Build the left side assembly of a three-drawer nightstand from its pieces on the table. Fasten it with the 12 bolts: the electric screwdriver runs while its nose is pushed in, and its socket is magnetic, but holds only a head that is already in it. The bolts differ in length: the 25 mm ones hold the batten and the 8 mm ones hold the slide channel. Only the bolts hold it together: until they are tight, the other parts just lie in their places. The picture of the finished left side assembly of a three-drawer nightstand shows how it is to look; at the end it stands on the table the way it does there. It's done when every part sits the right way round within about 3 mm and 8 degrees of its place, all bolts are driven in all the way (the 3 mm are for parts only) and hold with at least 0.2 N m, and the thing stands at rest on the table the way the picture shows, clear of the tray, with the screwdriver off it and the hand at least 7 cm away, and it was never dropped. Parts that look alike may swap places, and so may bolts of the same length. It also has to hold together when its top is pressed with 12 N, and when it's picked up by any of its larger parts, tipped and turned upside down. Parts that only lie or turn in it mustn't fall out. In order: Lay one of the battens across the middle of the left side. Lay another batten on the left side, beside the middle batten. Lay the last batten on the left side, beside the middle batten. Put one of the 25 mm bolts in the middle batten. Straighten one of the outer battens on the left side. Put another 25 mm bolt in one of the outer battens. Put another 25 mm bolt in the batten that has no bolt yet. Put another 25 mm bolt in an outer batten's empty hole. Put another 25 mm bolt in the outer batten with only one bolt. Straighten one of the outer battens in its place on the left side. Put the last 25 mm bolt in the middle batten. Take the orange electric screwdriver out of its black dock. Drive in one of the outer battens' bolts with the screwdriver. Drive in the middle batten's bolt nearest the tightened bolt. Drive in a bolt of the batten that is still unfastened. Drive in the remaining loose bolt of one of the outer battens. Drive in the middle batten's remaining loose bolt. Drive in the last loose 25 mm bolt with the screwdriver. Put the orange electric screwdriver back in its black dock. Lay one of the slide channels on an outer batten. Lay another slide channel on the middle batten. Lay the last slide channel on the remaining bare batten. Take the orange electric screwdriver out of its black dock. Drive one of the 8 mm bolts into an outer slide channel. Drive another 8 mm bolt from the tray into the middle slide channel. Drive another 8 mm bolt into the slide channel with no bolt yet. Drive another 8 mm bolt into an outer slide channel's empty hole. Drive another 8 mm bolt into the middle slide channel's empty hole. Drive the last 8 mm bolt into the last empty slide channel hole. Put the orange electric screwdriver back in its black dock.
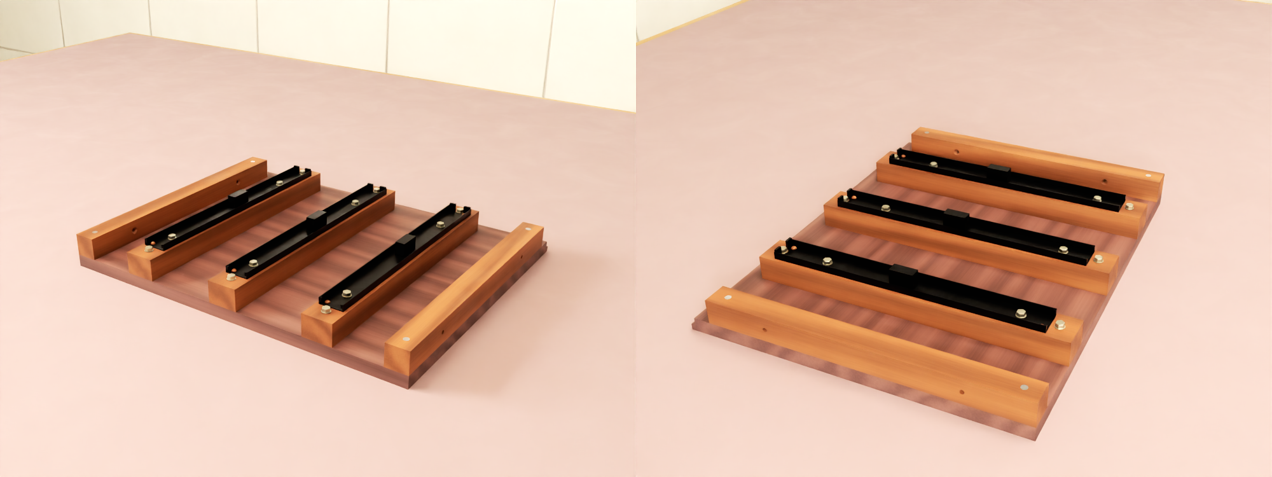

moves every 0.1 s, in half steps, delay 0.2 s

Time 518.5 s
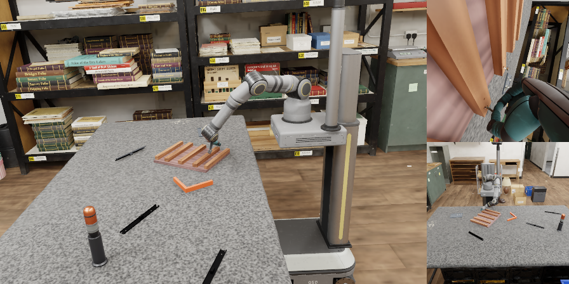C522 R493676690559564549436500577000t514533590i516544591m505536558e538588643

hold
hold
hold
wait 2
Rt501501500
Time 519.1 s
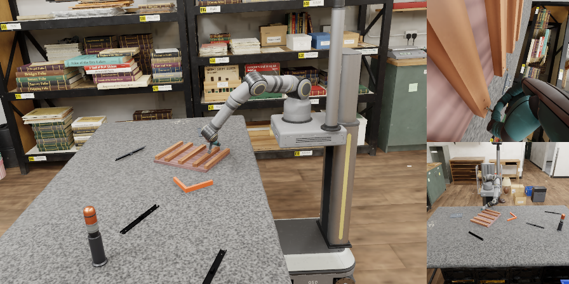C522 R492676690559564549436500577000t514533590i516544591m505536558e537588643

hold
hold
R500500500
hold
hold
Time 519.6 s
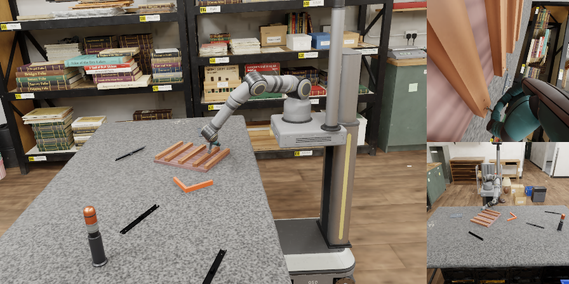C522 R493676690559564549436500577000t515533590i516544591m505536558e537588643

hold
hold
hold
hold
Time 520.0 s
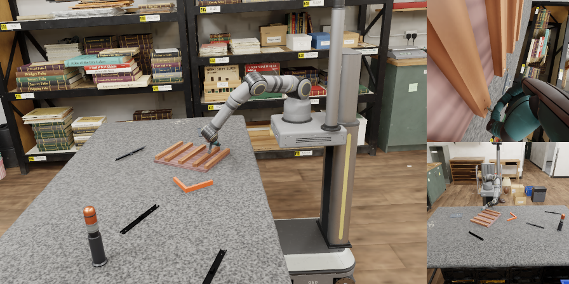C522 R493676690559564549436500577000t515533590i516544591m505536558e537588643

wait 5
R498500500
R498500498
R496502498
R496502496
hold
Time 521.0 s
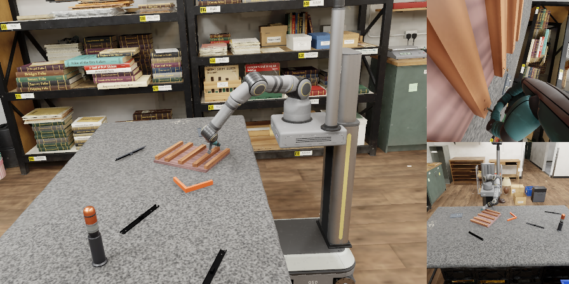C522 R492676690559564549436500577000t515533590i516544591m505536558e537588643

R498502498
R498502498t500502499
hold
hold
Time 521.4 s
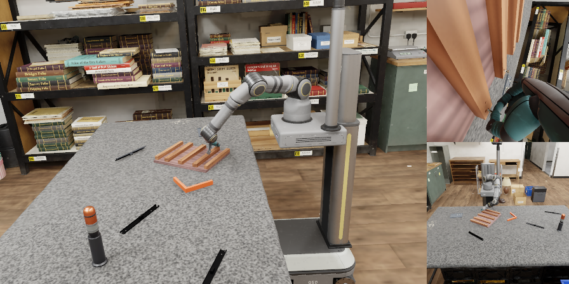C522 R492676689559564549436500577000t515533590i516544591m505536558e537589643

hold
hold
hold
hold
hold
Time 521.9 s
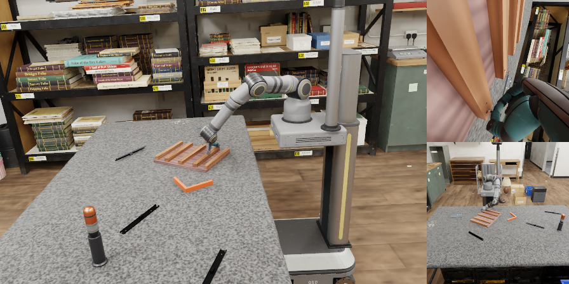C522 R492677689559564549436500577000t515533590i516544591m505536558e537589643

Rt500501500
Rt500501500i500499500
Rt500499500i500501500
Rt500498500i500502500
Rt500497500i500503500
Rt500496500i499505500m500500502
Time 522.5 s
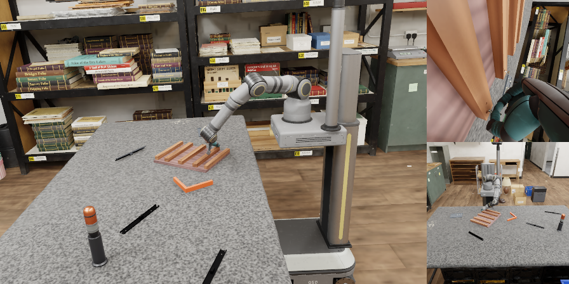C522 R492677689559564549436500577000t515533590i516545592m505536558e537589643

hold
hold
Rt500499500i500502500m500500502
Rt500499500i500501500
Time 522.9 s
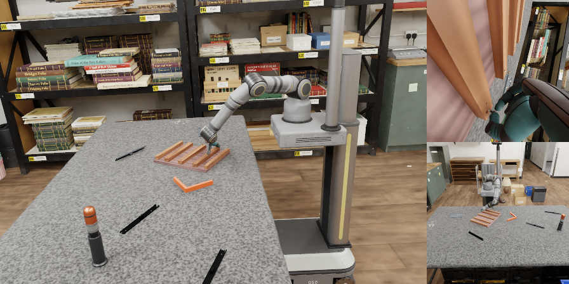C522 R492677689559564549436500577001t515530590i515549591m505536559e537589643

Rm500500502
hold
hold
hold
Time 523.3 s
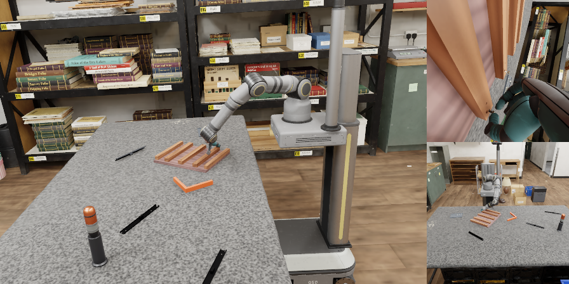C522 R492677689559564549436500577003t515528590i515551591m505536561e537589643

hold
hold
hold
hold
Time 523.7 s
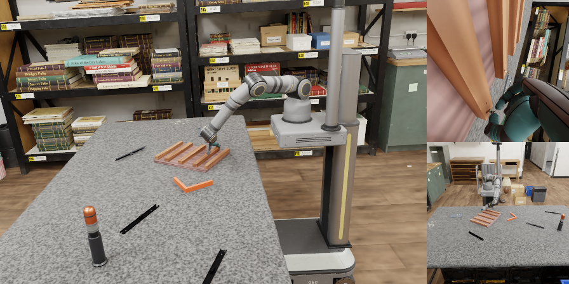C522 R492677689559564549436500577003t515528590i515551592m505536562e537589643

hold
hold
hold
hold
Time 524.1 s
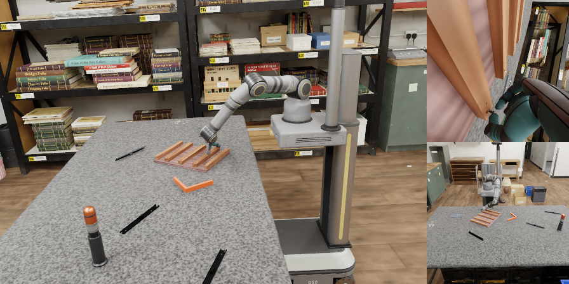C522 R492677689559564549436500577003t515528590i515551592m505536562e537589643

hold
hold
hold
hold
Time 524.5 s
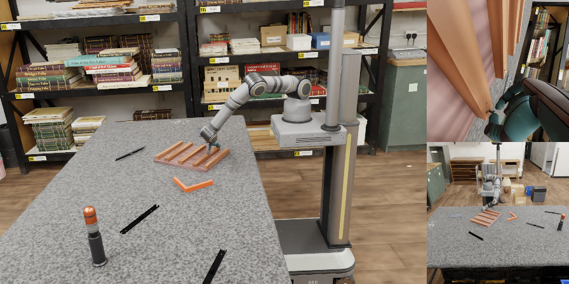C522 R492677689559564549436500577003t515528590i515551592m505536562e537589643

hold
hold
hold
hold
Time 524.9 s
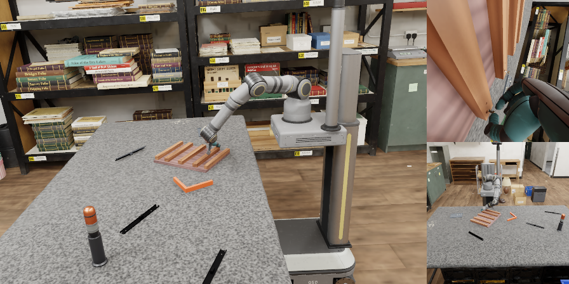C522 R492677689559564549436500577003t515528590i515551592m505536562e537589643

hold
hold
hold
hold
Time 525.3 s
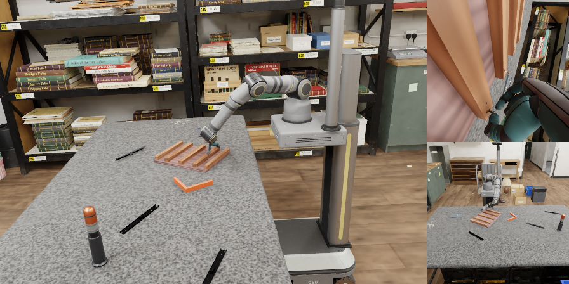C522 R492677689559564549436500577003t515528590i515551592m505536562e537589643

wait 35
R500496502
R500492502
R498482502500498500500
R496470502498496502500
R486464502498490502500e511464505
R476462501495482505500
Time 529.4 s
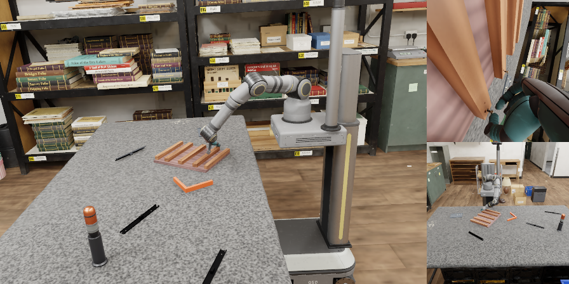C522 R492676689559564549436500577003t515528590i515551592m505536562e537588643

R462470500493472507500
R448480500491464511500
R437490499489456511500
R432498500487452512500
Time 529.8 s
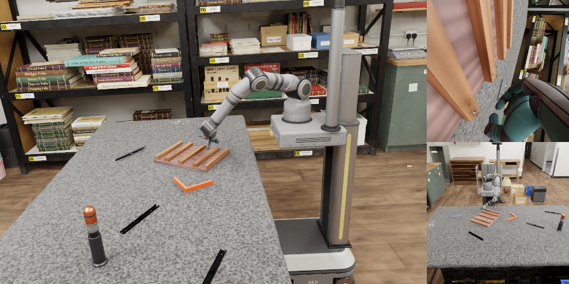C522 R488670689553566552430500571003t515528590i515551592m505536562e539583644

R430500502485450512500
R430500504485450512500
R432498502483450510500
R434500500483450508500
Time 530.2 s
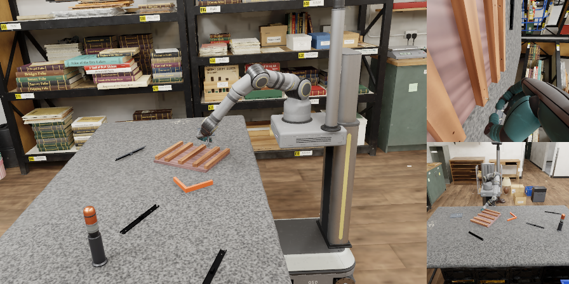C522 R478670689536572559415499553003t515528590i515551592m505536562e540580643

R437500493483452508500
R442500487483452506500
R449498478483452506500
R455498473482450504500
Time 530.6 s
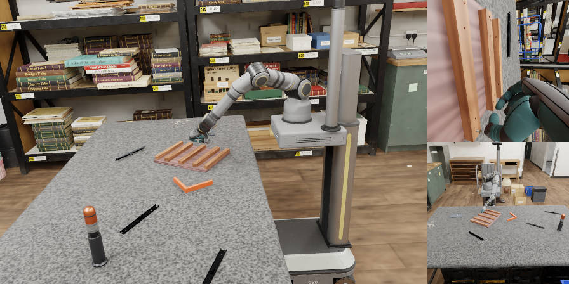C522 R466670689516579559404498528003t515528590i515551592m505536562e540578644

R460498468480450504500
R464500466480450502500
R464498464480450500500
R461498462482450500500
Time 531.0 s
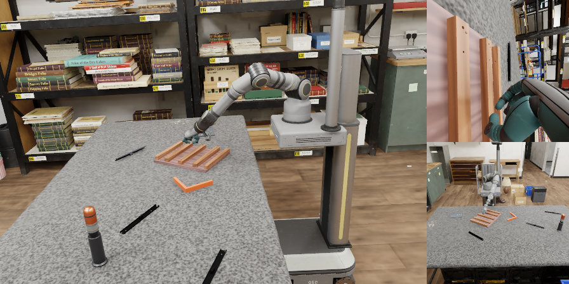C522 R458670685499584554400497502003t515528590i515551592m505536562e541579642

R461498462482450498500
R466498464482450498500
R476496467481452496500e482512520
R488496467481452496500
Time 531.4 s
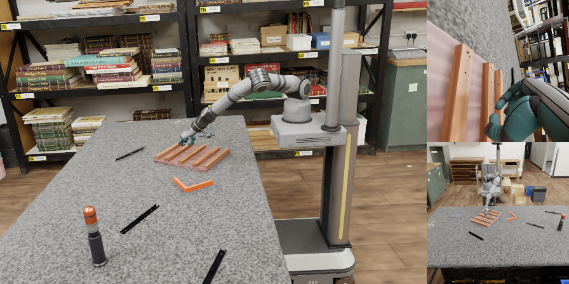C522 R452670679486589543403496476003t515528590i515551592m505536562e541584640

R502496470481452494500
R515498470481450494500
R523498471483450492500
R525498473483450490500
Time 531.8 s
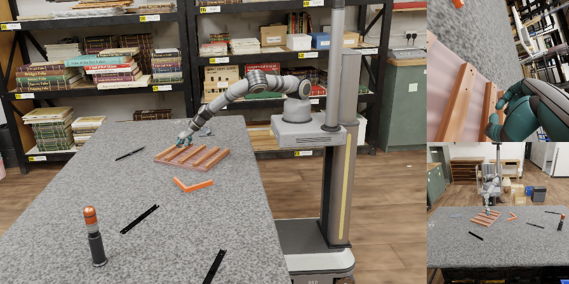C522 R449670673479593529412495452003t515528590i515551592m505536562e538586643

R525498473484452488500
R525498475484452488500
R527498475484452488500
R530498480486450485500e481518530
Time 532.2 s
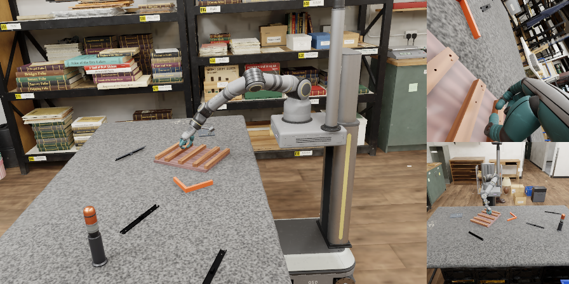C522 R452670668477596515428494431003t515528590i515551592m505536562e536585647

R531498490488450485500
R534500502488450483500
R538500516490452483500
R543500525490452483500
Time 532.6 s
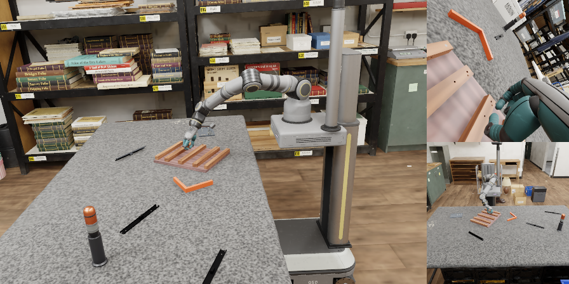C522 R456670664482598502449492415003t515528590i515551592m505536562e534586652

R546498531492452483500
R546498535492452481500
R546500535494452481500
R546500535496452480500
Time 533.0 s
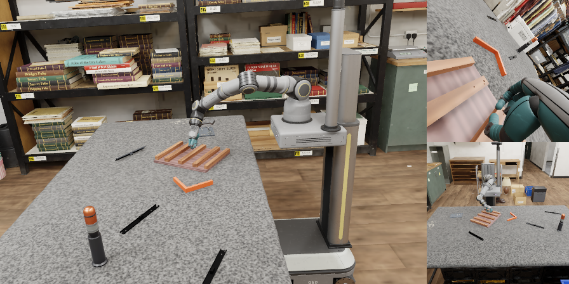C522 R463670666491599494472491404003t515528590i515551592m505536562e530590659

R544500531496454482500
R541500527498458482500
R533498520498468486500
R522500514499478490500
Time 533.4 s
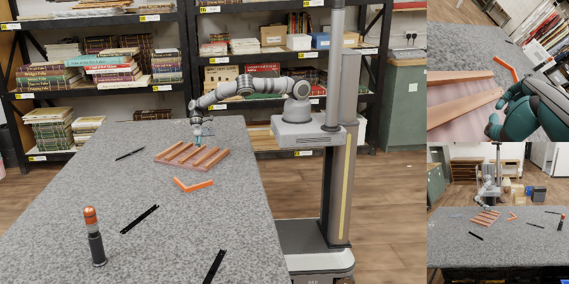C522 R470670671503599490497490401003t515528590i515551592m505536562e528595666

R513498509499486494500
hold
hold
hold
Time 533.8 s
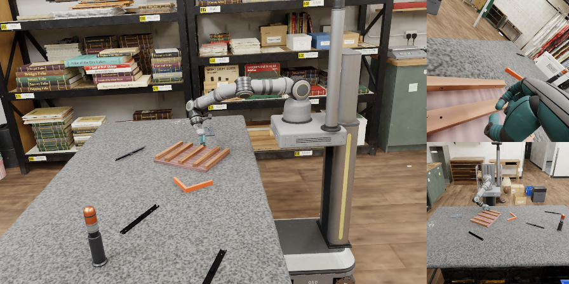C522 R475670674511599490511489401003t515528590i515551592m505536562e527598669

hold
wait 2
B500498500
B501492500
B502482501
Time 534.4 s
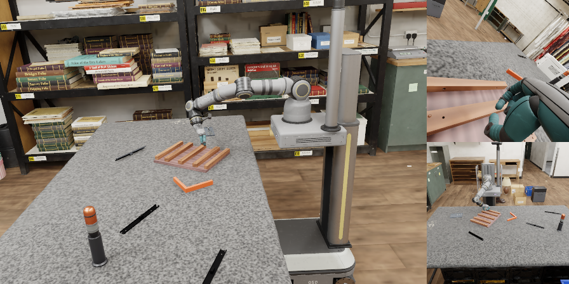C522 R475670674512599491513489401003t515528590i515551592m505536562e527598669

B504470501
B505459501
B506450501
B507443502
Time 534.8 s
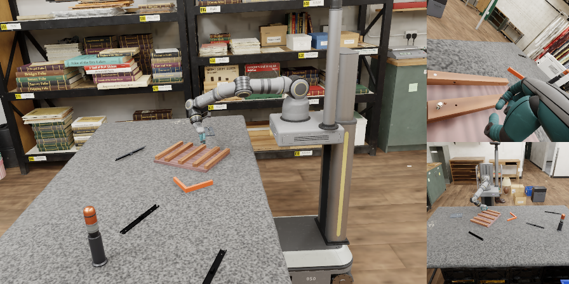C522 R474670682512599491513489401003t515528590i515551592m505536562e527598676

B508437502
B508433502
B508431502
B508431502
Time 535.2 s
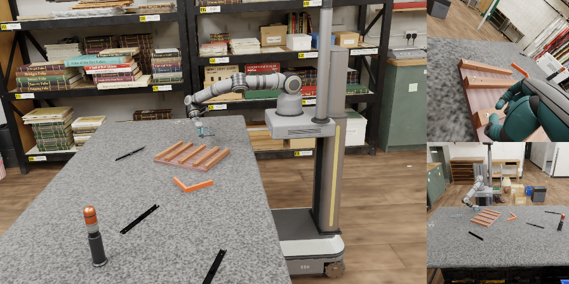C522 R471670706512599491513489401003t515528590i515551592m505536562e524598699

B508434502
B508438502
B507443502
B506451502
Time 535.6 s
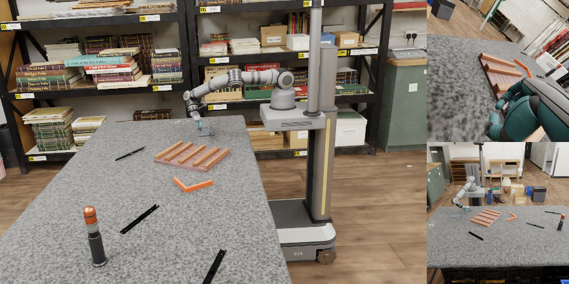C522 R468670734512599491514489402003t515528590i515551592m505536562e521598727

B505460501
B504470501
B502481500
hold
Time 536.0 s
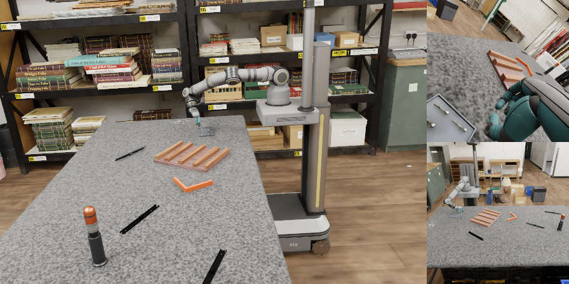C522 R466670753512599491514489402003t515528590i515551592m505536562e518598747

hold
hold
hold
hold
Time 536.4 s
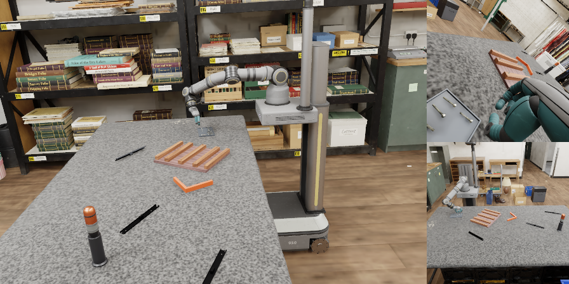C522 R465670755512599491514489402003t515528590i515551592m505536562e518598752

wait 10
R500500500
R500506500
R500516498
R500530496
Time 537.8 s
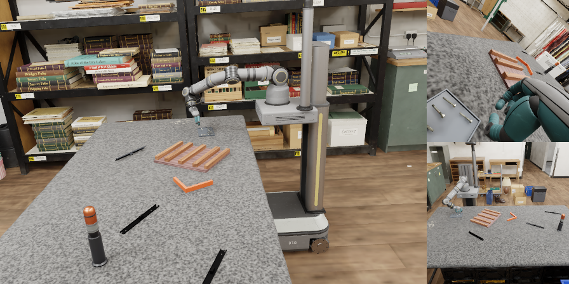C522 R465670755512599491514489402003t515528590i515551592m505536562e518598752

R499542494
R499552494
R499552494500502502500
R500544496
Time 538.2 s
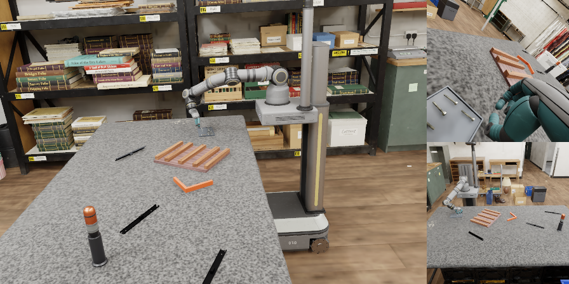C522 R465674755512599491514489402003t515528590i515551592m505536562e517601752

R500532496
hold
hold
hold
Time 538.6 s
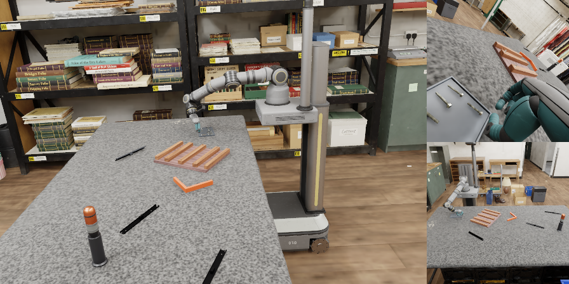C522 R465681754511599491514489401003t515528590i515551592m505536562e517605753

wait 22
R502500502
R504500504
R508502503
R513504505500498500500
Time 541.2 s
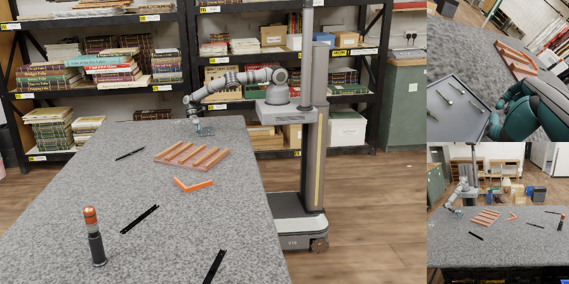C522 R465682754511599491513490401003t515528590i515551592m505536562e517606754

R515504504
R515504504
R513504505
R513506505500498500500
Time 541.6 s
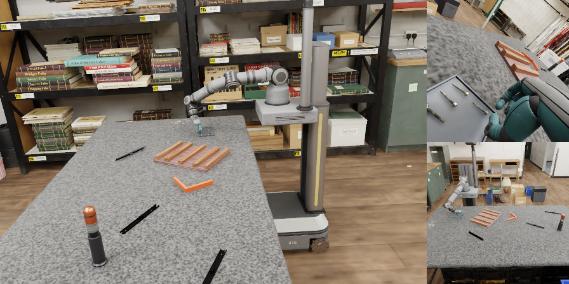C522 R467683754511599491514489402003t515528590i515551592m505536562e517605753

R513506505
R512506503
R510504503
R510506503
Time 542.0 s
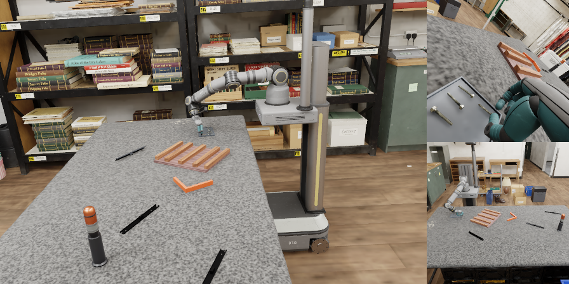C522 R469684755511599491515490402003t515528590i515551592m505536562e517604752

R506508501
R504508502
R502508502
R502506502
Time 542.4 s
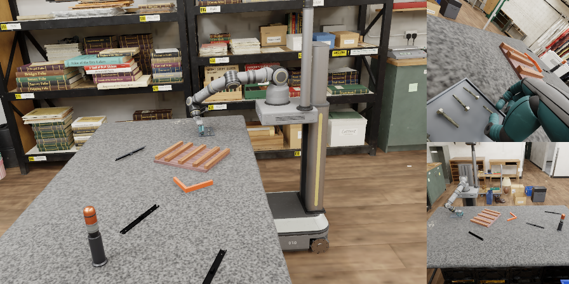C522 R470685755511599491515490402003t515528590i515551592m505536562e518604751

R500506500
R500506500
R500508500
R500498502i500500501
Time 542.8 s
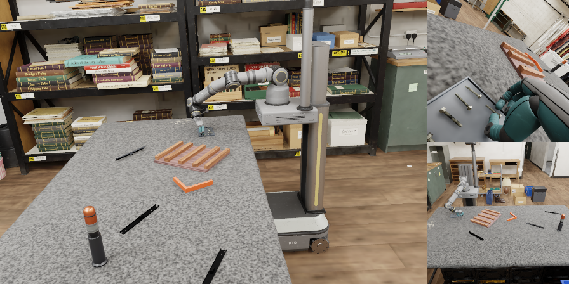C522 R471686755511599491515489402003t515528590i515551591m505536562e517605751

R500498502
hold
hold
hold
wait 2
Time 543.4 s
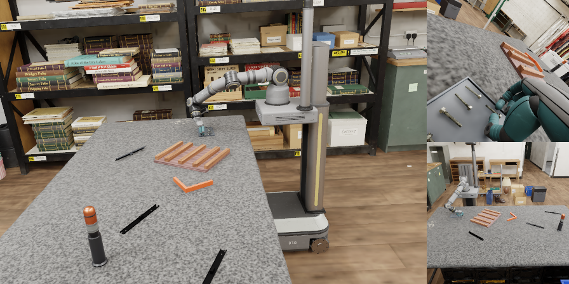C522 R471686755511599491515489402003t515528590i515551592m505536562e517605751

Rt500501500i500499500
Rt500502499i500498499m500500499
R500502500m500500498
Rm500500497
Rt500501500i500499500
Rm500500498
Rt500501500
Ri500499500
